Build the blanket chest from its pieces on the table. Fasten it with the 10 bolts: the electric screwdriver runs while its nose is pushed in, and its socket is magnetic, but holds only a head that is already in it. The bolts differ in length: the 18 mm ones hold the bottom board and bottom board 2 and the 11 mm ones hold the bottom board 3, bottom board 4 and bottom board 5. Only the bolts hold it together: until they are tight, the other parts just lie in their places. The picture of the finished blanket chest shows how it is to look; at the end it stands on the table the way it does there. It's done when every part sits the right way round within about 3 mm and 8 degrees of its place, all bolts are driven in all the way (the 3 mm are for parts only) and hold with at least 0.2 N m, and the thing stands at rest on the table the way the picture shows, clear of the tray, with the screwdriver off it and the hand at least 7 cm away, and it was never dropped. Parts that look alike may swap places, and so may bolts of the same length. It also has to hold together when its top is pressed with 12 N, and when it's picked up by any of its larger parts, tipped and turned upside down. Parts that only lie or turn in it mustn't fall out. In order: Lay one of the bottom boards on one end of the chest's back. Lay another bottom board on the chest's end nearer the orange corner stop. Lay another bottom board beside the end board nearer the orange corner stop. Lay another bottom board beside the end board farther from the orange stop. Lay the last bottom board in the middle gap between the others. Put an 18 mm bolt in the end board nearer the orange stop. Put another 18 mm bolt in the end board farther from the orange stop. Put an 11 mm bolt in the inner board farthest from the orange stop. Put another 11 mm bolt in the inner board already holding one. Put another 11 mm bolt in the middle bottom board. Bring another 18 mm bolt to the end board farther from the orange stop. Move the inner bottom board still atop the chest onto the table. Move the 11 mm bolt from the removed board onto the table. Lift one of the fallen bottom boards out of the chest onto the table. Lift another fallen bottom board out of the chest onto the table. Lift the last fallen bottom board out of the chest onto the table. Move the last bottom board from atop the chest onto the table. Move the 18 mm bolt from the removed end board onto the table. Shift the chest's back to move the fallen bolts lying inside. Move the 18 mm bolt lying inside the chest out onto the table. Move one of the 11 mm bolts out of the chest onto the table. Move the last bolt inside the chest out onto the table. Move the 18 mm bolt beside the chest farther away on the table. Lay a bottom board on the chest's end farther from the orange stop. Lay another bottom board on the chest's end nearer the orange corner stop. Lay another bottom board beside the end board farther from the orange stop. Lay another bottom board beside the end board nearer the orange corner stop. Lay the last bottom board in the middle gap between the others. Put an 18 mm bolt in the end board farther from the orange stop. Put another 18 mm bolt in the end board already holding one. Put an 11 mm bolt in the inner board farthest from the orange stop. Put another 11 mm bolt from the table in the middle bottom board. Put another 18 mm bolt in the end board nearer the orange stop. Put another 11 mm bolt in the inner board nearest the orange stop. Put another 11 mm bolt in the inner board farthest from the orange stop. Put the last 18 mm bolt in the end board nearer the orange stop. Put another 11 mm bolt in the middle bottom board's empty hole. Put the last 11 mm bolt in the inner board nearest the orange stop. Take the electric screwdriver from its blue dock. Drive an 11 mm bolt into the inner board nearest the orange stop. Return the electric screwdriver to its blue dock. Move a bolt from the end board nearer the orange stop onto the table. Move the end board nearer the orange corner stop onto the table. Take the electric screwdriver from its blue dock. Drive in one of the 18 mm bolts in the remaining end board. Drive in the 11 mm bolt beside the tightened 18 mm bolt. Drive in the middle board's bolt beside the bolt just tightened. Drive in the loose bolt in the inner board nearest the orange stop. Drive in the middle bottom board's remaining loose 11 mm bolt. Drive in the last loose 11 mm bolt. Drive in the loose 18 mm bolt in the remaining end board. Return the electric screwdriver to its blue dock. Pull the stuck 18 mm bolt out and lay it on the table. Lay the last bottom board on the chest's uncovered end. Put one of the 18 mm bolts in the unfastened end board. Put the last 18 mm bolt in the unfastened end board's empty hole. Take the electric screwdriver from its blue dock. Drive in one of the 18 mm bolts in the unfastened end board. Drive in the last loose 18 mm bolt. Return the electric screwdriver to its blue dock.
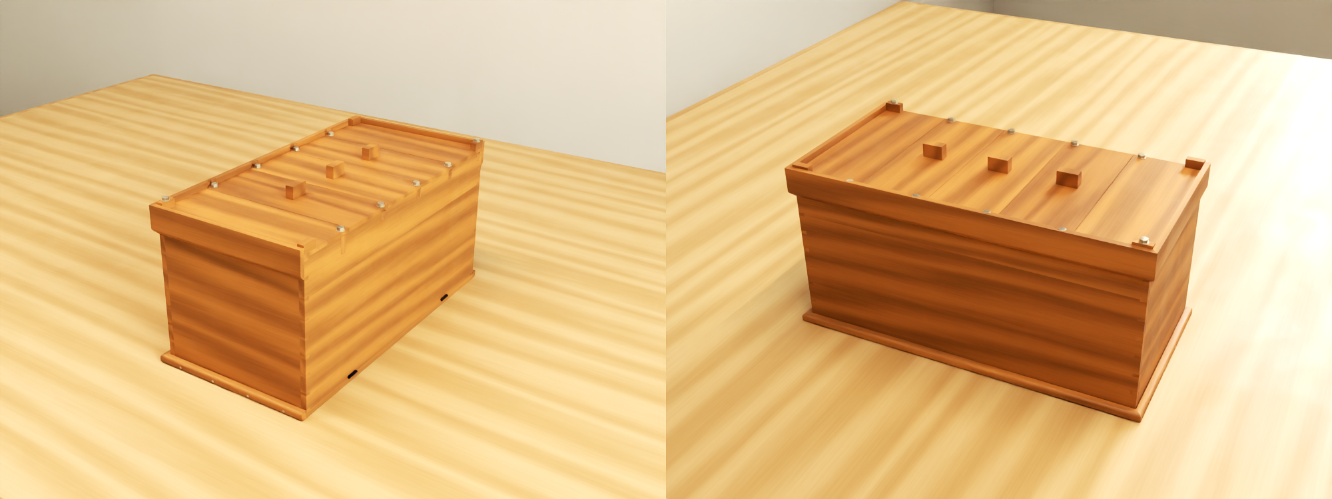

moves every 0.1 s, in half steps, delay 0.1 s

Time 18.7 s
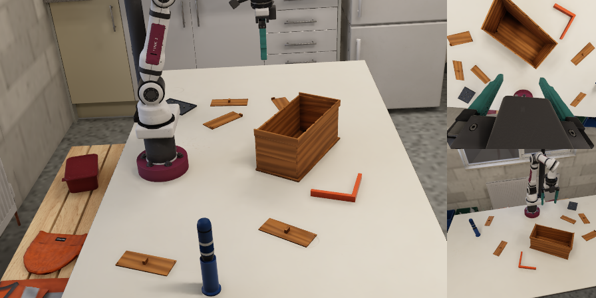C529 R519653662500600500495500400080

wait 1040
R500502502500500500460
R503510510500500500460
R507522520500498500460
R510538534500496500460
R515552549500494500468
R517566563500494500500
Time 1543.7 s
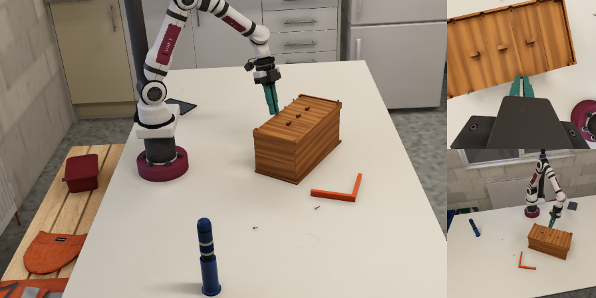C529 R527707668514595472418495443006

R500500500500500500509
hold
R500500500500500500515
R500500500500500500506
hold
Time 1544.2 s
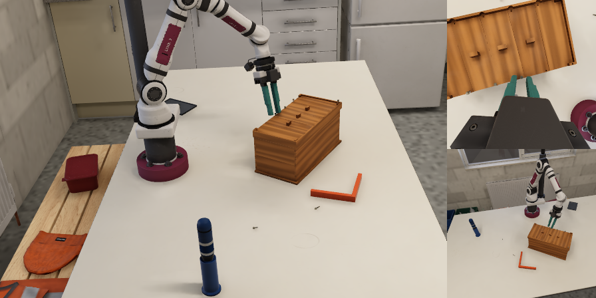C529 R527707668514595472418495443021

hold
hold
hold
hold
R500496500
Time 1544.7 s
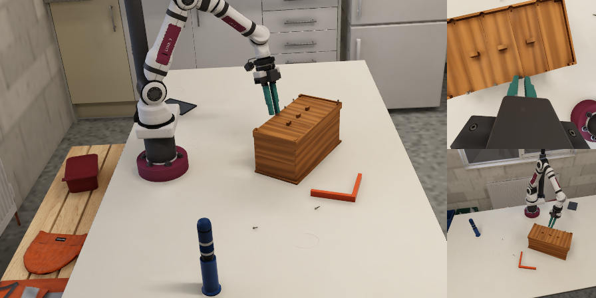C529 R527707668514595472418495443012

R500490500
R500486500
R500482500
R502484500
R502486500
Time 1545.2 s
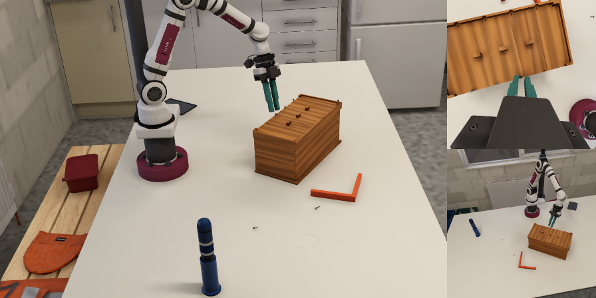C529 R527704668514595472418496443012

hold
hold
hold
hold
hold
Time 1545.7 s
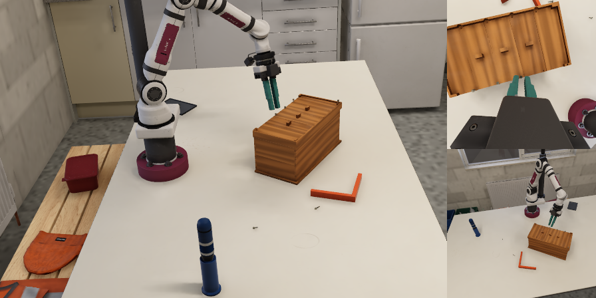C529 R527703668514595472418495443012

hold
hold
hold
hold
hold
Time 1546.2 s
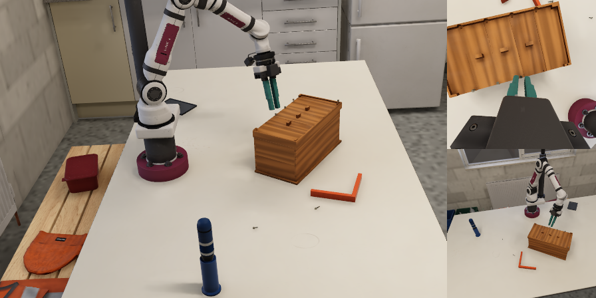C529 R527703668514595472418495443012

hold
hold
hold
hold
hold
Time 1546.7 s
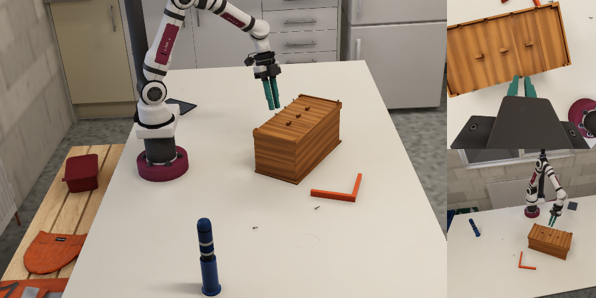C529 R527703668514595472418495443012

hold
hold
hold
hold
hold
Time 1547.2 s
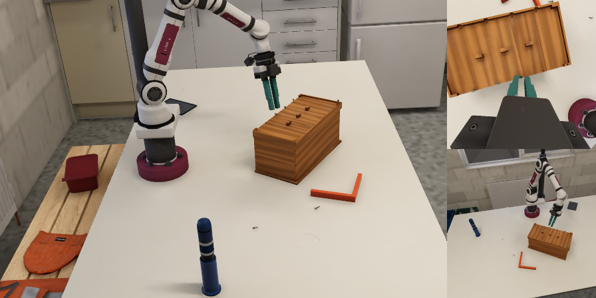C529 R527703668514595472418495443012

hold
hold
hold
hold
hold
